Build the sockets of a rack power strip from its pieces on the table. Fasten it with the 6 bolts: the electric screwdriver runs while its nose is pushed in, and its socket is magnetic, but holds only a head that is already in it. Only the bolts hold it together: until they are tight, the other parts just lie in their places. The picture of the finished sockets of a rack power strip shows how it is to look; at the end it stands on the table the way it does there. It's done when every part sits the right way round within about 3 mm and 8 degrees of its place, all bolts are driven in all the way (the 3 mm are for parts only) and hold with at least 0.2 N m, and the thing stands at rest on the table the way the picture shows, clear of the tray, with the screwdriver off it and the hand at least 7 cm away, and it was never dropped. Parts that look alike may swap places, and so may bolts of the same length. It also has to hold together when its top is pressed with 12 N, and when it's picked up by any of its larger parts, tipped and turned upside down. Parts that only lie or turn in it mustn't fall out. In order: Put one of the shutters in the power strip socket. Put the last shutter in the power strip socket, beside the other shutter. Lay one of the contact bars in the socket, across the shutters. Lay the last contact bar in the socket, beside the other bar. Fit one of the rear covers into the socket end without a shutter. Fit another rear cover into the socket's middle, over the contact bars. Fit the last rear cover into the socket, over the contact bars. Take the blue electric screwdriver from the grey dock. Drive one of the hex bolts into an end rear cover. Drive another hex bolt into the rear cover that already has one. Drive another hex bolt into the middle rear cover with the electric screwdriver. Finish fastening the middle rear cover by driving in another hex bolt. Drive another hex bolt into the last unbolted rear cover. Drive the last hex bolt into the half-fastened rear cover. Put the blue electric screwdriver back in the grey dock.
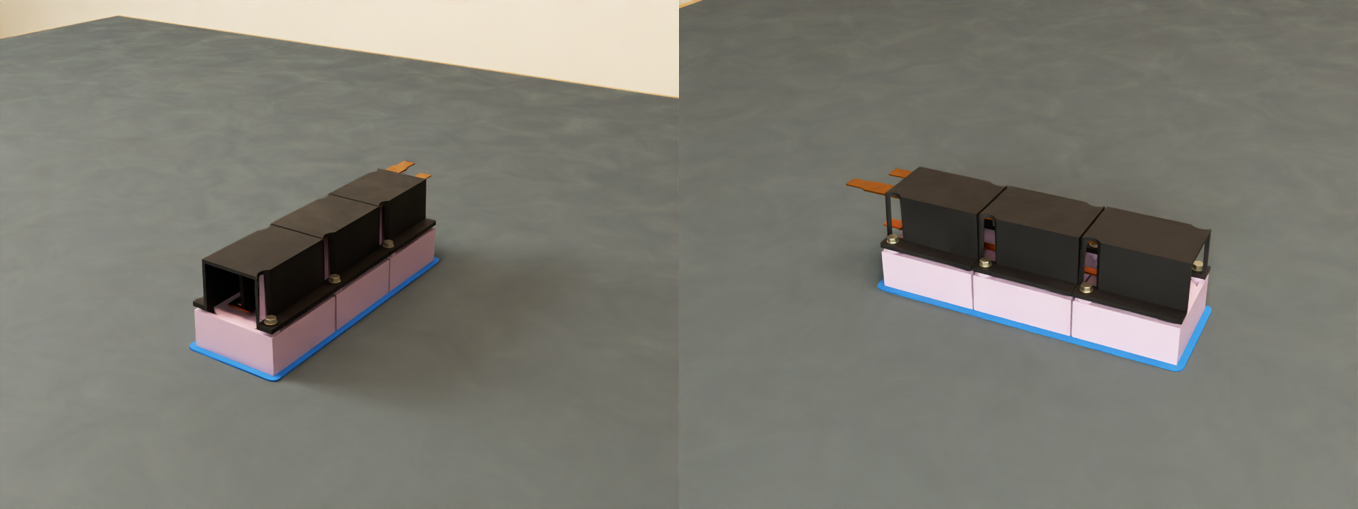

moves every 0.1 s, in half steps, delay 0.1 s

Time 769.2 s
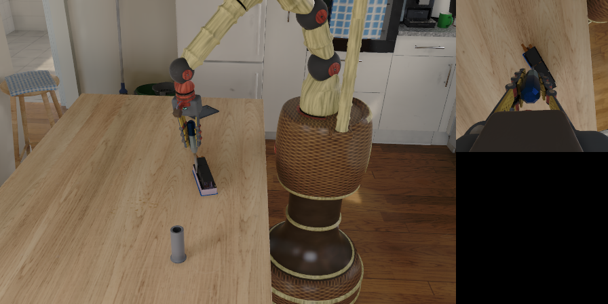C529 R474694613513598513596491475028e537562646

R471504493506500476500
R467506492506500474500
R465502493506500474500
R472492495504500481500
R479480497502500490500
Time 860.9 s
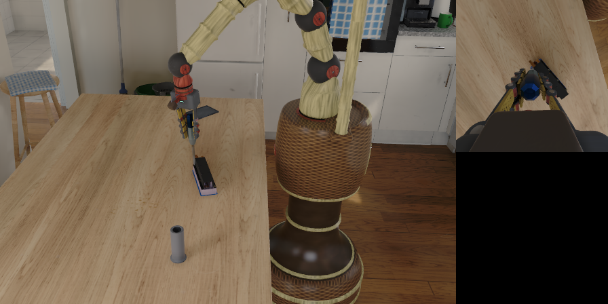C529 R473693628507599515591499459028e539559653

hold
R504504502
hold
hold
hold
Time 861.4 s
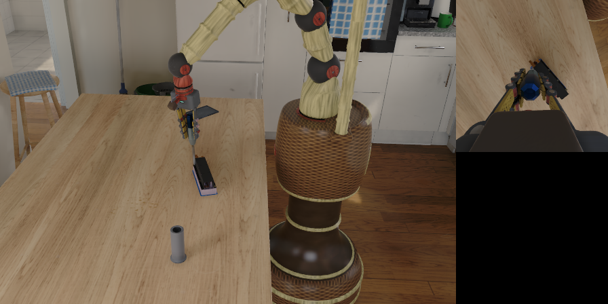C529 R473693627507599515591500459028e539559653

R503504503
hold
hold
hold
hold
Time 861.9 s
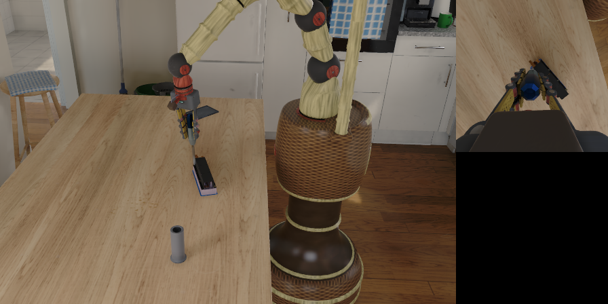C529 R473694628508599515591499459028e539560653

hold
hold
hold
hold
hold
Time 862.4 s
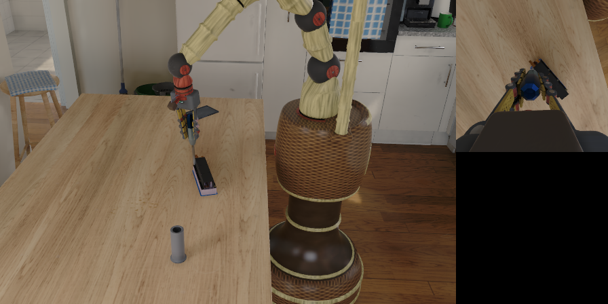C529 R473694628508599515591499459028e539560653

Re497516500
hold
R504504502
hold
hold
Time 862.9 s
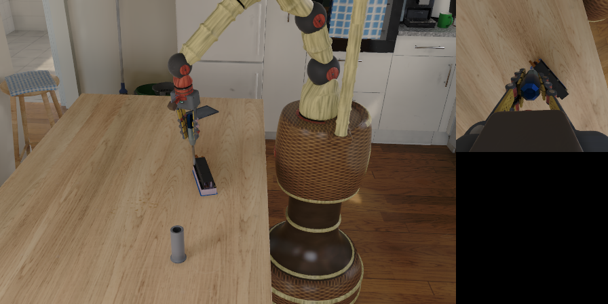C529 R473694627507599515591500459028e540561653

hold
R503504503
hold
hold
hold
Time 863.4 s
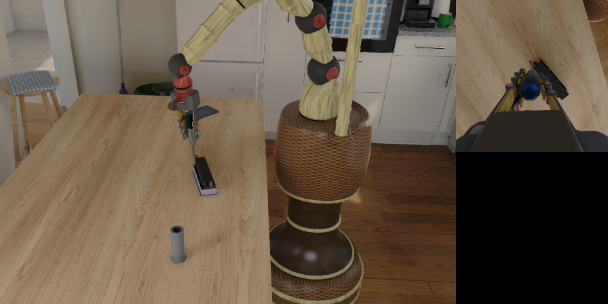C529 R473694628508599515591499459028e540561653

hold
R504504502
hold
hold
hold
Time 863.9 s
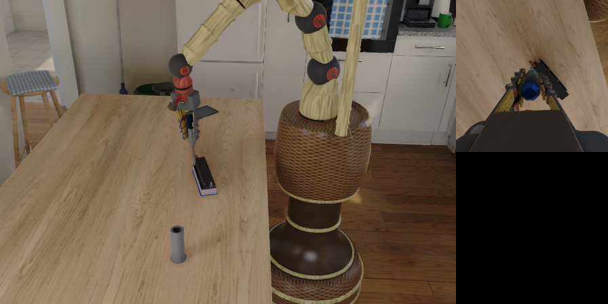C529 R473694627507599515591500459028e540561653

R503504503
hold
hold
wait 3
R501502502499500498500
R498502501499500496500
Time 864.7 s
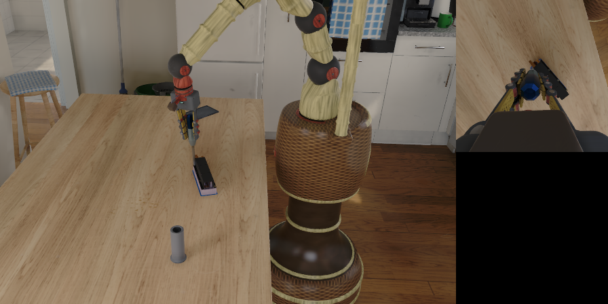C529 R473694627508599515591499459028e539561653

R493502498501500492500
R486502496503500485500
R476502494505500478500
R471504493505502475500
R468506493505500472500
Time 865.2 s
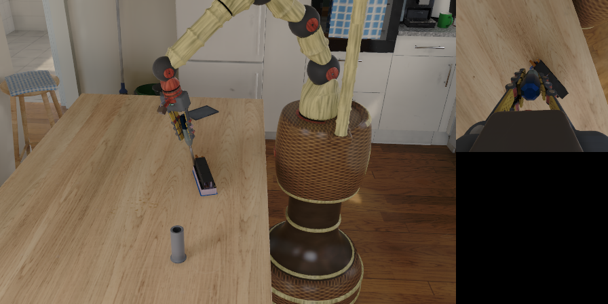C529 R467694626525595520590485458028e528571649

R468502493505500475500
R472494495504500481500
R482480497501500489500
R493466501500500494500
R503460503500500503500
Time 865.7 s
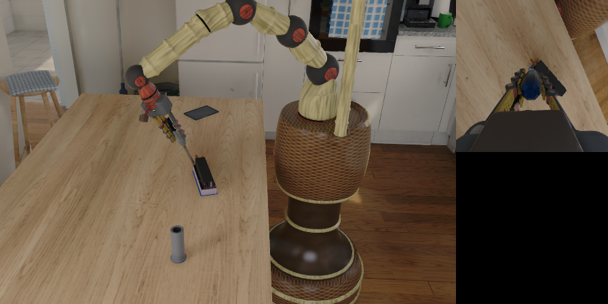C529 R461692624540588523586472457028e517583646

R511462501498500510500
R528464500494500518500
R541466499494500526500
R550470500493500532500
R550478500492500533500
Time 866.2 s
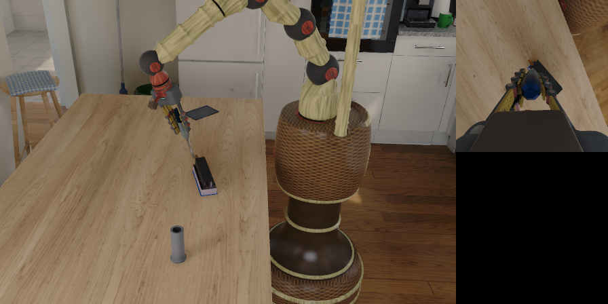C529 R468684624522596519590487458028e533565650

R541486499492500525500
R528490502496500517500
R515494503498500510500
hold
R504494502
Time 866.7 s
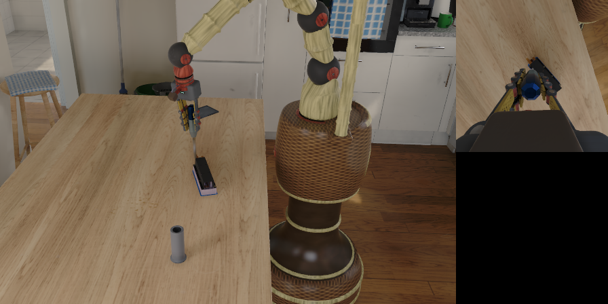C529 R475684624508599515591499458028e545557654

hold
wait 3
R501494502
hold
hold
hold
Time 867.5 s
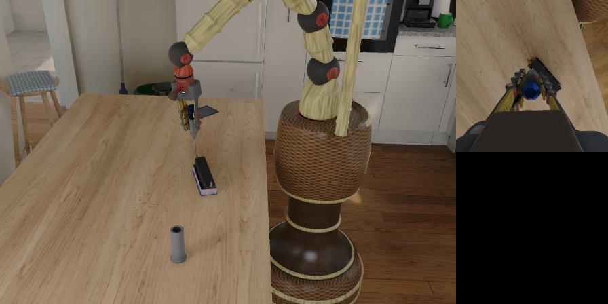C529 R475683624508599515591499458028e545557654

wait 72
B500504500
B500515500
B500528500
B500540500
B500547501
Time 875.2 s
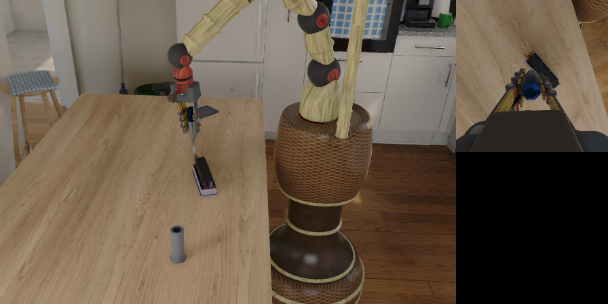C529 R474683614508599514591499458028e545557643

B500549501
B500546501
B500538500
B500525500
B500511500
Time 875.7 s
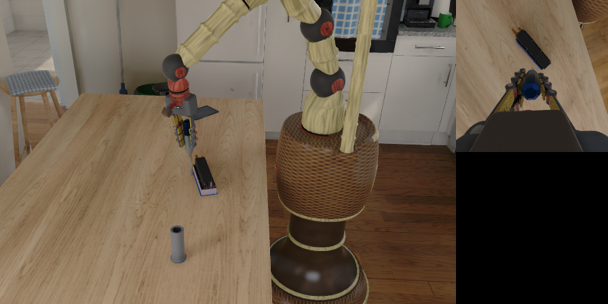C529 R474683591508599515591499459028e544557623

hold
hold
hold
hold
hold
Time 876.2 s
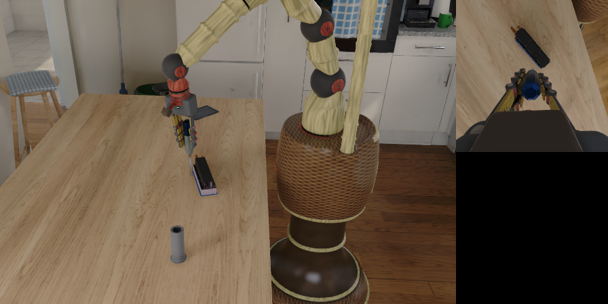C529 R474683591508599515591499459028e544557621

hold
hold
hold
hold
hold
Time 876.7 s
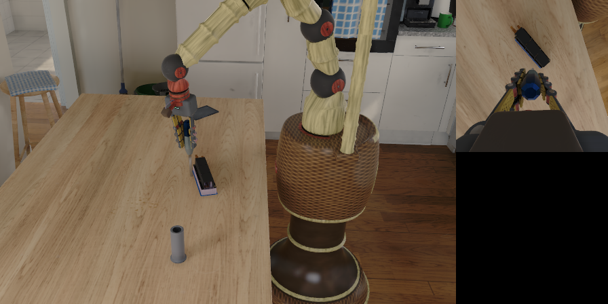C529 R474683591508599515591499459028e544557622

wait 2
R502490496500498500500
R500484487500494500500
R498480467500486500500
R500476448498480501500
R500472429498474501500
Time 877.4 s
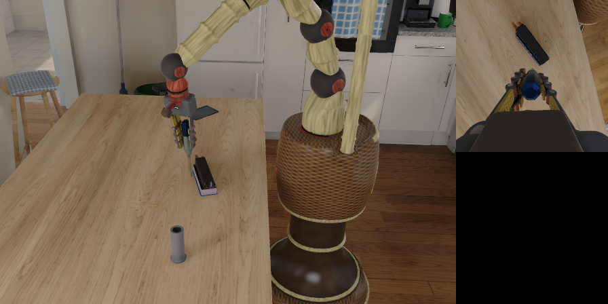C529 R473680585506599515594499467028e545557619

R500468419498468501500
R497466413498466501500
R496468409498466501500
R498472408498466501500
R498474410497464503500
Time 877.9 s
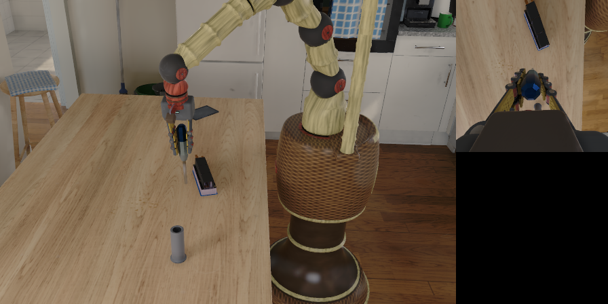C529 R472673561501599516600500497028e545561608

R500478413497464503500
R503482414498464501500
R502480409498464501500
R499482406496464501500
R498484410496464501500
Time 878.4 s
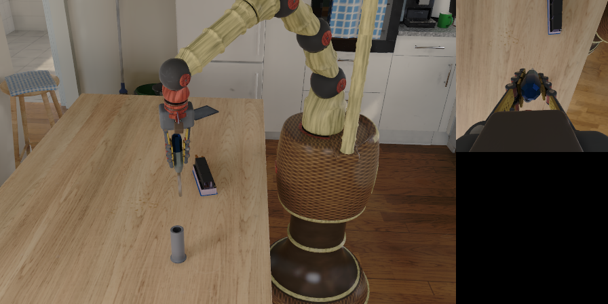C529 R471669537494599514595501531028e544567596

R497490413498466501500
R497494419498468501500
R501498423497470500500
R502498443496478501500
R502498465497486503500
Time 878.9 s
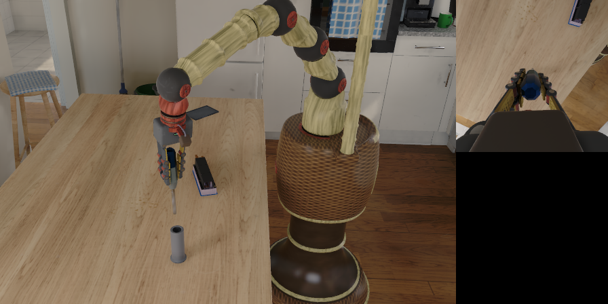C529 R470669516491599511583501556028e542576584

R500494484498492501500
hold
hold
hold
hold
hold
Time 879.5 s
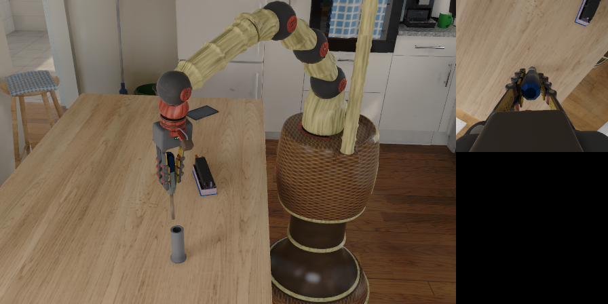C529 R469669513490599510581502559028e542578583

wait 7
R504494499
R507494496
R511498491
R514502486
R516514481
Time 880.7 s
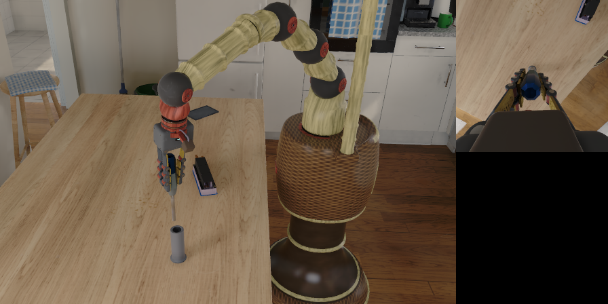C529 R471670510490599510581502558028e543579582

R516526484
R509540489
R505548493
R503556497
R504558502498500501500
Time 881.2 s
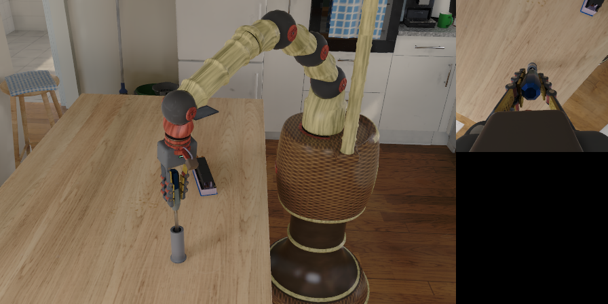C529 R473682507490599510581502558028e542584578

R505556503
R503550503
R501536502
R503524500
R503506500
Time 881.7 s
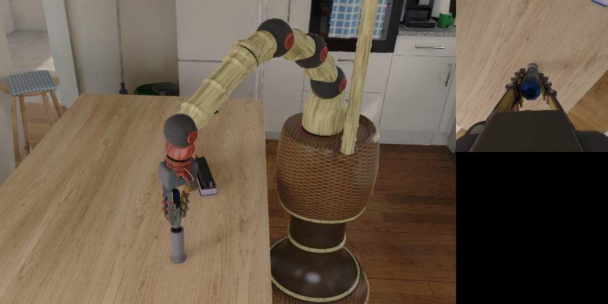C529 R473696507490599510581502558028e540588576

R504498502
hold
hold
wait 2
R503496503
R501500504
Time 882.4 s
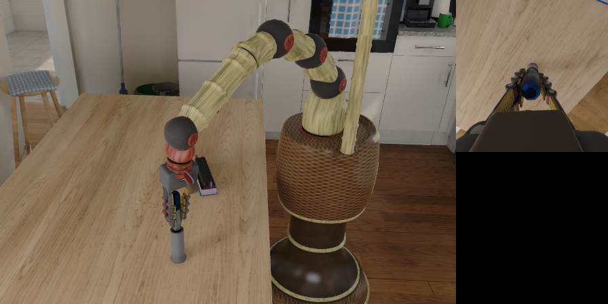C529 R473696507490599510581502559028e540589576

R501504504
R503506503
R504506502
R503506500
R501506502
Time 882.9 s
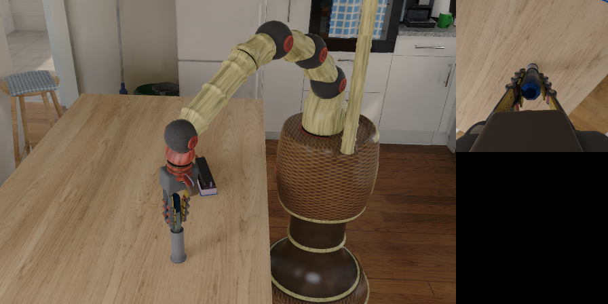C529 R473699507490599510581502559028e540590575

R501506504
R503494503
R500494503
hold
hold
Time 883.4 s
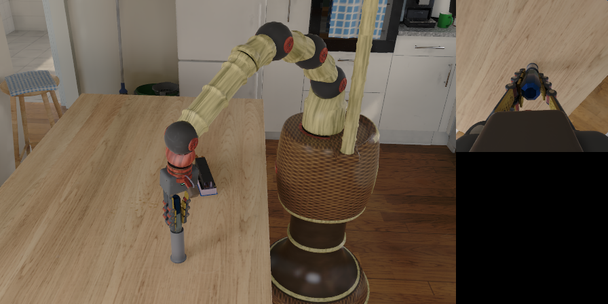C529 R473699507490599510581502558028e539590575

hold
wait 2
R500496503500500500521
hold
hold
R501496504500500503500
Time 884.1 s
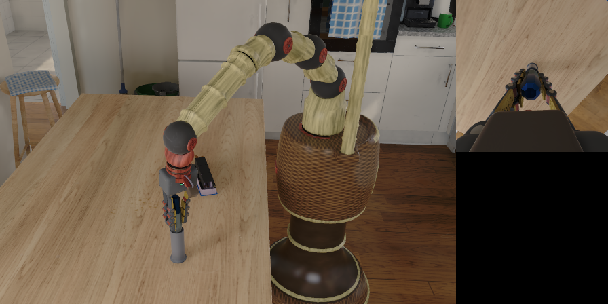C529 R473699507491599510581501558028e539591575

hold
hold
hold
hold
hold
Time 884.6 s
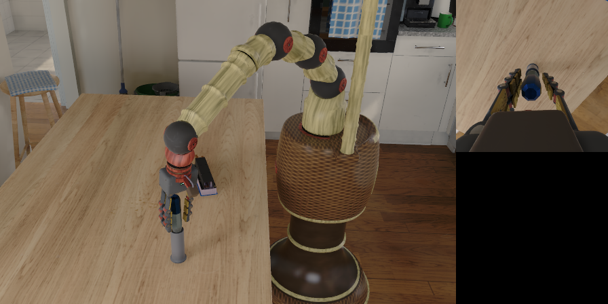C529 R473699507490599510581502558050e540590575

R501488502
R501476502
R504454502
R505434503
R504416502
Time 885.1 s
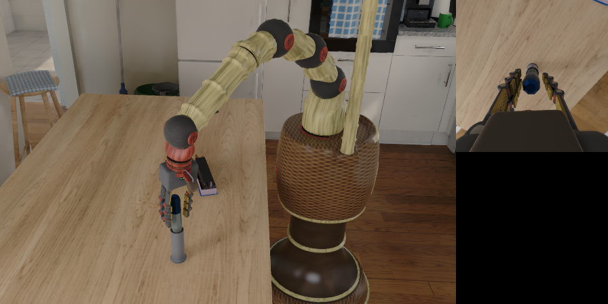C529 R473689507490599510581503558050e541587577

R501408502
R500414500
R498424501
R500446503
R500462503
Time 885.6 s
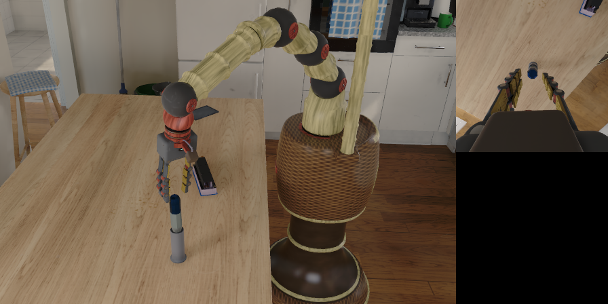C529 R472671507490599510581503558050e543581580

R503480503
hold
hold
hold
hold
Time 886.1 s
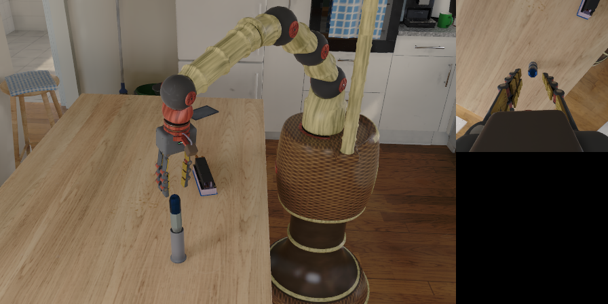C529 R472669507490599510581502558050e543581580

hold
hold
hold
hold
hold
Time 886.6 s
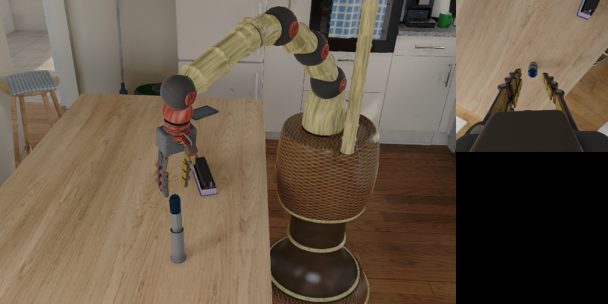C529 R472669507490599510581502558050e543581580

done
